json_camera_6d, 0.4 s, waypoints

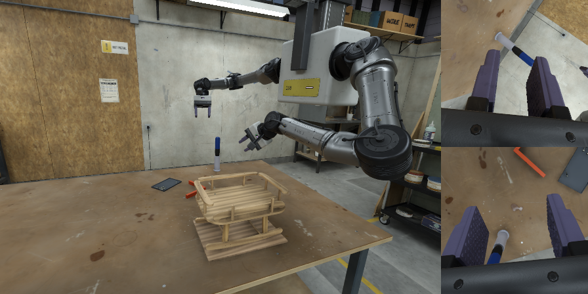R -98 -178 1141, 3 98 -17, -99 1 -13, 60. L 105 -12 860, -57 43 70, -54 -84 7, 30. Base. Camera 519, 3 -97 -25
{"right": {"position": [-0.098, -0.178, 1.141], "rotation": [0.131, -0.176, -0.976, -0.991, 0.006, -0.134], "gripper": 0.060}, "left": {"position": [0.105, -0.012, 0.860], "rotation": [-0.620, 0.332, -0.711, -0.535, -0.842, 0.073], "gripper": 0.030}, "base": [0.000, 0.000, 0.000]}

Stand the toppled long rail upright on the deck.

{"right": {"position": [-0.098, -0.177, 1.141], "rotation": [0.131, -0.176, -0.976, -0.991, 0.006, -0.134], "gripper": 0.060}, "left": {"position": [0.096, 0.006, 0.822], "rotation": [-0.204, 0.645, -0.737, -0.849, -0.491, -0.195], "gripper": 0.030}, "base": [0.000, 0.000, 0.000]}
